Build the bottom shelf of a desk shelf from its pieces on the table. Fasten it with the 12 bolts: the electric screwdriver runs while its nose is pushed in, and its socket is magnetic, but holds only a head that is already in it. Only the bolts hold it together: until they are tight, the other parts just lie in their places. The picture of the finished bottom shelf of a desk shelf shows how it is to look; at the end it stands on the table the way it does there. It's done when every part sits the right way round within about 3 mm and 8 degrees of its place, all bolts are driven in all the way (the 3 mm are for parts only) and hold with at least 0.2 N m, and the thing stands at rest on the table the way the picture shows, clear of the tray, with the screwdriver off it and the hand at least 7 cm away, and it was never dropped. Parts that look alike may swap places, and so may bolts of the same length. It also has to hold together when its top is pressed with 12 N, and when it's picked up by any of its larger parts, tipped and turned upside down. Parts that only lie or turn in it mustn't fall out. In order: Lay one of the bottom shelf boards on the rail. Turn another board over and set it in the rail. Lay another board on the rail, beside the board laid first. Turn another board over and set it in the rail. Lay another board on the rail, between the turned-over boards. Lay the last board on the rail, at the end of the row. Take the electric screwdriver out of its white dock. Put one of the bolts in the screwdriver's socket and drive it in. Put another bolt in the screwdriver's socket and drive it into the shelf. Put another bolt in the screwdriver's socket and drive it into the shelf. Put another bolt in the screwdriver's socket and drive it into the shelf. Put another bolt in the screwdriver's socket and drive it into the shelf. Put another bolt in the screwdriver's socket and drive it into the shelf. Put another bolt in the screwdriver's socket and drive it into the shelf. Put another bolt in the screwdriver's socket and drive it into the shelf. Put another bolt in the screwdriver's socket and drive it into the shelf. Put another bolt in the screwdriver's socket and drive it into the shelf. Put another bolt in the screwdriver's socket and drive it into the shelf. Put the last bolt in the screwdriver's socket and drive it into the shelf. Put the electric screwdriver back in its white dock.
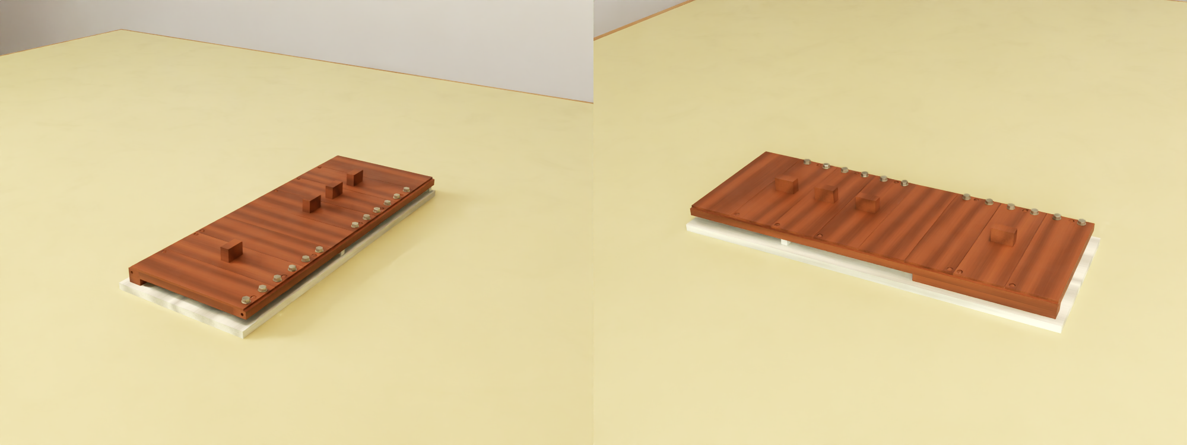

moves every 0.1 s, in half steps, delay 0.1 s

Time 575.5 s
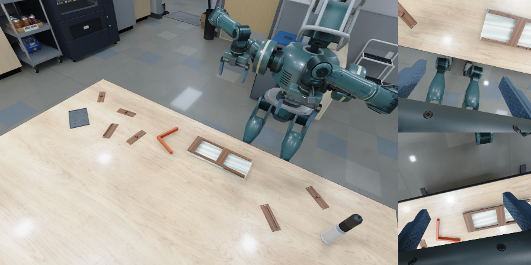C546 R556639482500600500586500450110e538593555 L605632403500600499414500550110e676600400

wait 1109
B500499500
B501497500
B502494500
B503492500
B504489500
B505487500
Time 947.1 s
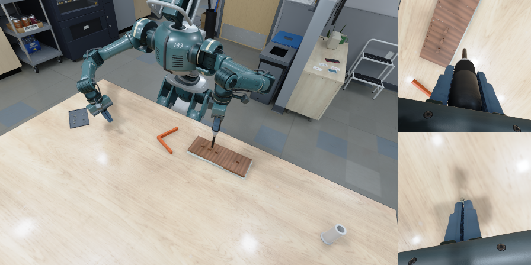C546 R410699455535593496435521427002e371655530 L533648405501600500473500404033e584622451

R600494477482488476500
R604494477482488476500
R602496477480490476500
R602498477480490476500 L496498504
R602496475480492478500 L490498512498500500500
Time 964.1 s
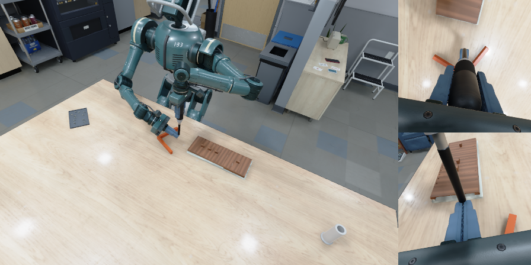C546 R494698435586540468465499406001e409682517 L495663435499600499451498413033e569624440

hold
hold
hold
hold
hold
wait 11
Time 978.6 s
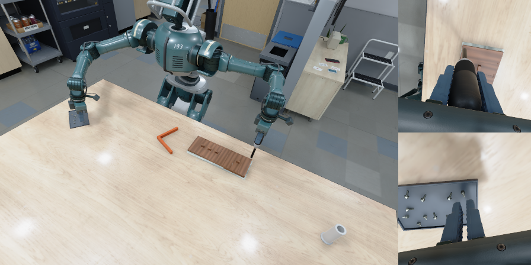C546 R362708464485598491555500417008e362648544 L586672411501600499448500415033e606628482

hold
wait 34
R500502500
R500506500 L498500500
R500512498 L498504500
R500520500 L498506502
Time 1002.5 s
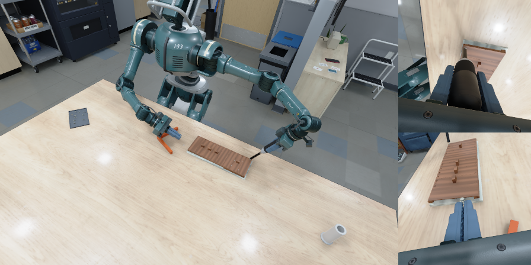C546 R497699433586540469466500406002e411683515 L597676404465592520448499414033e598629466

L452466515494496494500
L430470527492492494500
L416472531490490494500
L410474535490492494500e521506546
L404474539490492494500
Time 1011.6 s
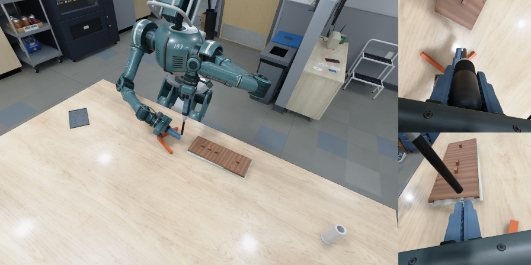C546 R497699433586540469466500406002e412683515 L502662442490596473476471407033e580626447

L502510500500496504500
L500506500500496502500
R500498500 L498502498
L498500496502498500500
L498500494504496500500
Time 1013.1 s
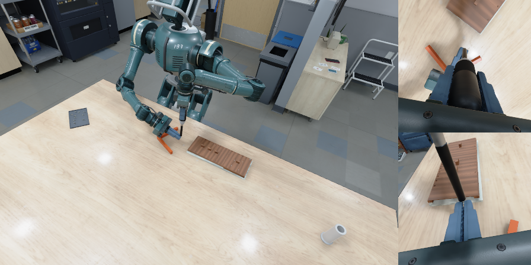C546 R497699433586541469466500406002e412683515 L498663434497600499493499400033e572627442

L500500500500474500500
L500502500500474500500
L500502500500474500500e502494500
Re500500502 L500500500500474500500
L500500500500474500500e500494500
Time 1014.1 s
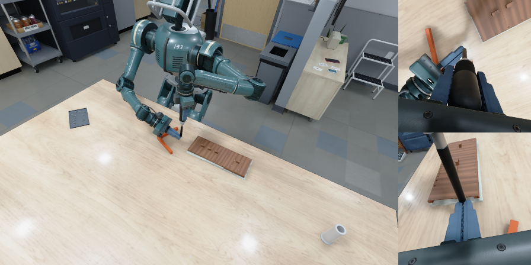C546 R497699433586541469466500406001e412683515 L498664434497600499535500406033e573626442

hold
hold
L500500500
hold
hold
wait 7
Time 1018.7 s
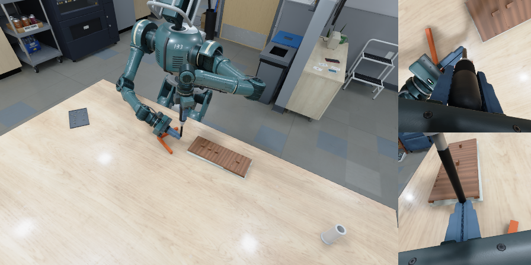C546 R497699433586541469466500406001e412683515 L498664434497600499534500406033e573626442

hold
hold
hold
hold
hold
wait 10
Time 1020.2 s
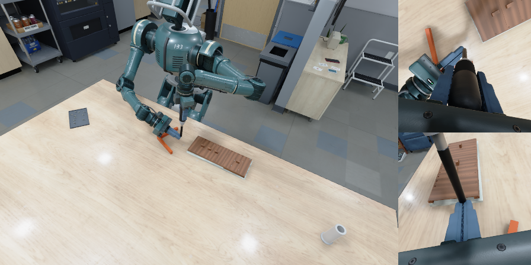C546 R497699433586541469466500406001e412683515 L498664434497600499534500406033e573626442

hold
hold
hold
hold
hold
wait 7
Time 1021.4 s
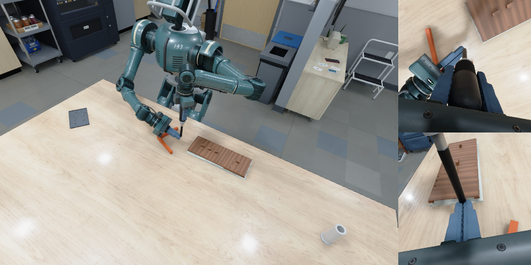C546 R497699433586540469466500406001e412683515 L498664434497600499534500406033e573626442

hold
hold
hold
hold
hold
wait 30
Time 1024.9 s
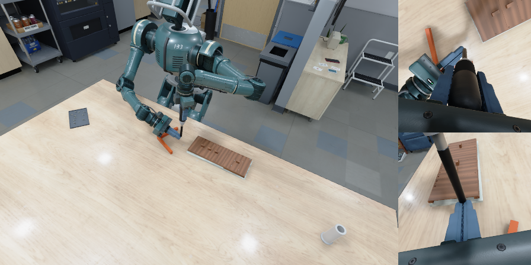C546 R497699433586540469466500406001e412683515 L498664434497600499534500406033e573626442

hold
hold
hold
hold
hold
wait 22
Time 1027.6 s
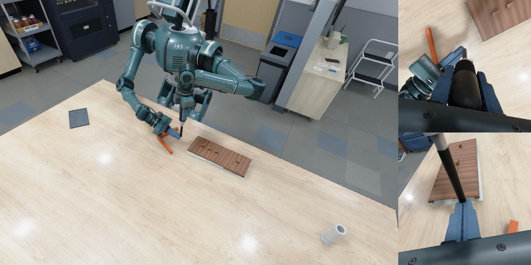C546 R497699433586541469466500406000e412683515 L498664434496600499534500406033e573626442

hold
L500500500
L500498500
L500498500500502500500
hold
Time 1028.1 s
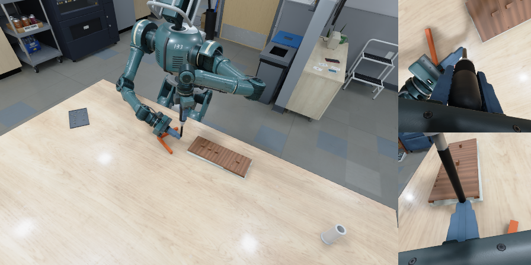C546 R497699433586540469466500406000e412683515 L498664434497600499534500406033e573626442

hold
hold
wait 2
R502502500500500500514
R502502500500500500509
hold
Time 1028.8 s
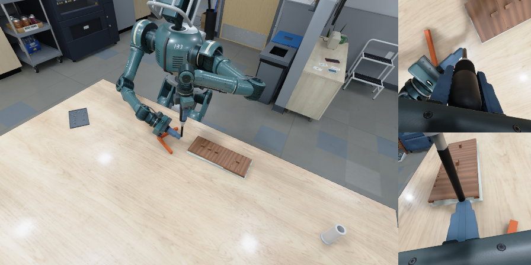C546 R496699433586540469466500406000e411683515 L499664434498600499534500406033e572626442

hold
R498498502
R490496504 L500492500
R478494508502500500500 L506486498
R462492514506502500500 L526480494
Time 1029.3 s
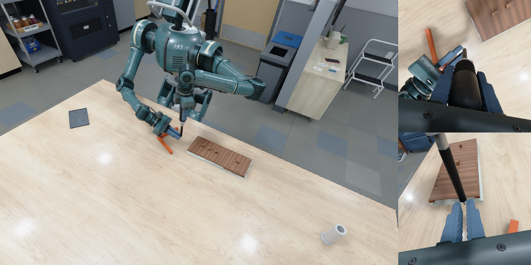C546 R495698434586541469466500406008e410683516 L498663434497600499533500406033e573626442

R446488517512504502500 L550480487500498500500
R430488519526510504500 L572482481
R416488521538514504500 L584486479500498498500
R408488523544516505500 L590488477
R404488525546520507500 L592492477
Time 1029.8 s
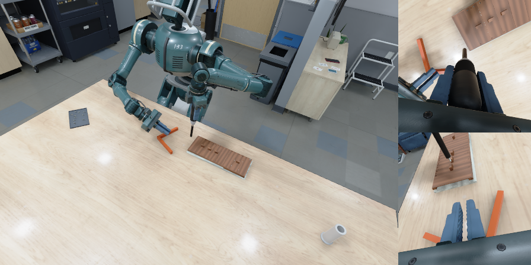C546 R477695439582550472457520412008e395678521 L516659429497600499535500406033e587627453

R400488525546522509500 L594494477500500498500
R400488525546524509500 L592498479
R402490525544524509500 L588504479500498498500
R400492527544526511500 L590508477
R400496527542528511500 L590508477500498498500
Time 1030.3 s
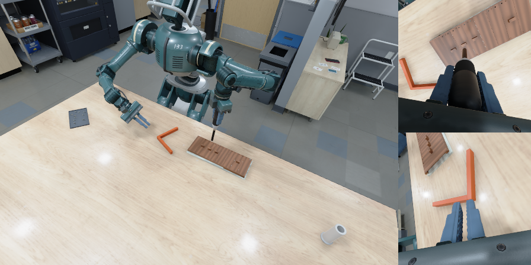C546 R450693445572566479438548439008e380668526 L541659423498600499535500406033e599628468

R398500525542530513500 L590510477
R398506523540530512500 L588514477500498498500
R398508523538532514500 L590518477
R396508523538534514500 L590520477500500498500
R398504523536534514500 L584522481500500498500e512506524
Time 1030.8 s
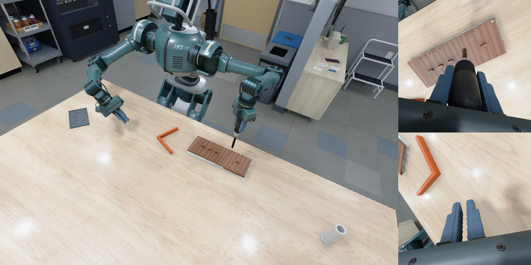C546 R421693452558581487419555481008e371659532 L566663417499600500536500407033e605629479

R398504525534534516500 L574524483
R398506525532536518500 L558526487500498498500
R396510525532538518500 L532526494
R398514525530538518500 L510522500
R402514525528538518500 L502516500
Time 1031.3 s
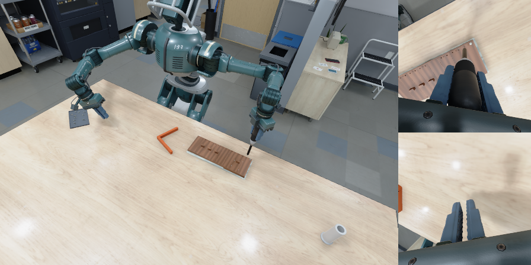C546 R393695459542591497413541526008e366652536 L581671413501600500537500407033e606629483

R402514527526540520500 L500510500
R402514527524540522500 L498504500
R398516527522540522500
R398518525520540522500
R404524523518540522500
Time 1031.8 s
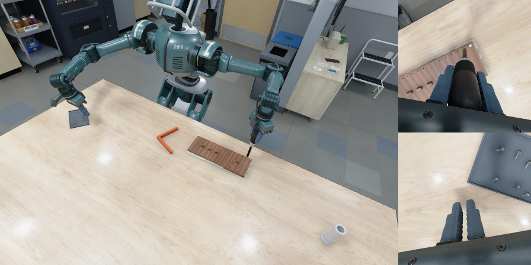C546 R366699466525597506425515564008e365647537 L581673414501600500537500407033e606629483

R426530519514532520500
R450530513510520514500
R476530506
R494524500500502502500
hold
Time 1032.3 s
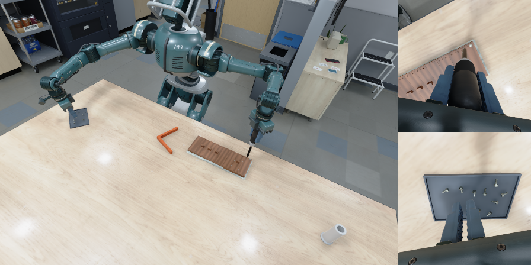C546 R351707470514598511439500580008e365648536 L581673414501600500537500407033e606629483

hold
hold
hold
hold
hold
hold
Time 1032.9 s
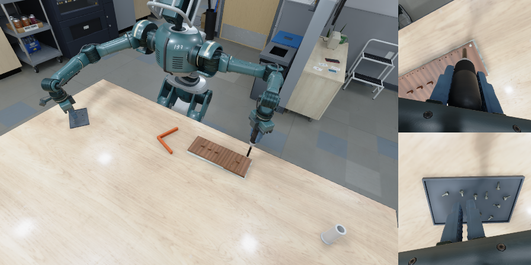C546 R351708470514598511439500580008e365648536 L581673414501600500537500407033e606629483

hold
hold
hold
hold
hold
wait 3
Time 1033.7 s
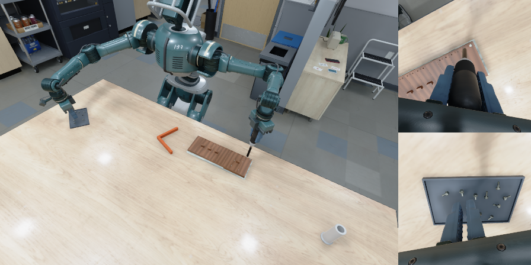C546 R351708470514598511439500580008e365648536 L581673414501600500537500407033e606629483

hold
hold
hold
hold
hold
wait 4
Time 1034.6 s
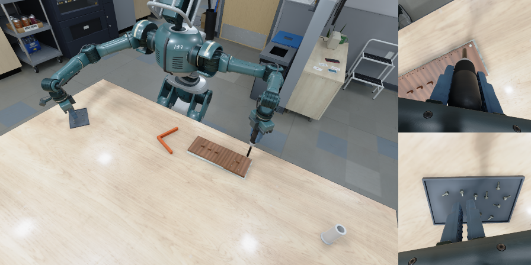C546 R351708470514598511439500580008e365648536 L581673414501600500537500407033e606629483

hold
hold
hold
hold
hold
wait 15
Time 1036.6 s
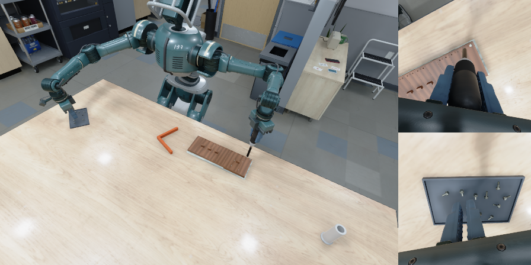C546 R351708470514598511439500580008e365648536 L581673414501600500537500407033e606629483

hold
hold
hold
hold
hold
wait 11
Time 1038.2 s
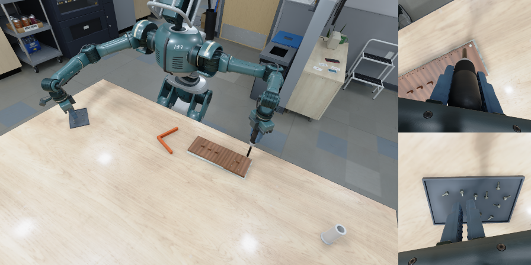C546 R351708470514598511439500580008e365648536 L581673414501600500537500407033e606629483

hold
hold
hold
hold
hold
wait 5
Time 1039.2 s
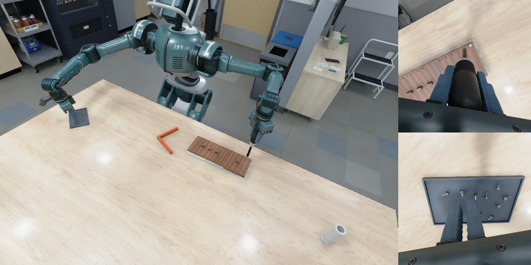C546 R351708470514598511439500580008e365648536 L581673414501600500537500407033e606629483

hold
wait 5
R500502500
R500508500500502500500 L500500502
R500514500500504500500 L500504502
R498520500500506500500 L500506502
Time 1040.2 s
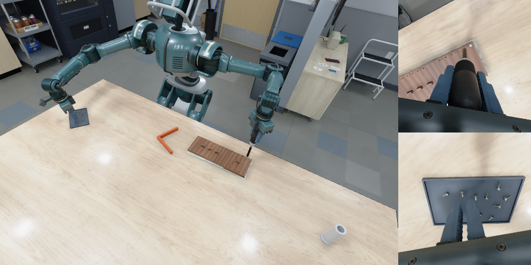C546 R351709470514598511440500580008e366649536 L581673414501600500537500407033e606629483

R498520498 L498504500
R498516498500502500500 L498502500
R498510500 L498502498
R500506500 L500500498
R500504500500500500492 L502498500
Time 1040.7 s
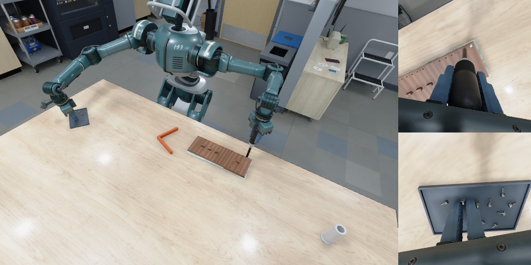C546 R351713470515598511442500582008e366650535 L581675414501600500537500407033e606629483

hold
L502498502
L500498504
L498498504
hold
